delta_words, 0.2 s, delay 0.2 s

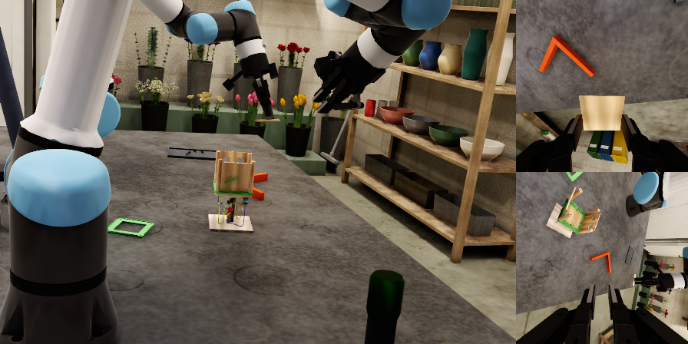R 149 164 1203, -43 69 57, -37 -72 59, 19. L 53 269 1615, 36 90 -25, 9 24 97, 54. Camera 439, 3 26 97, 100 -10 0

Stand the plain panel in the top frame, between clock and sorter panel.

R left 11 down 12 away 24 tipaway 3 ccw 2 L right 10 up 26 near 93 tipnear 3 cw 14 tipright 9 close 3
